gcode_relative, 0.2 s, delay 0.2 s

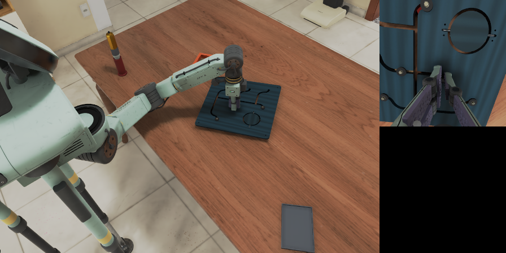R 780 1 45, 1 0 -100, -76 -65 -1, 4. Base. Camera 178 -699 1014, 31 57 -76, 80 -58 -11

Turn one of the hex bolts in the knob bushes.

G91 G1 X0.9 Y0.9 Z-2.0 A-0.1 B-0.2 C8.1 S0.2
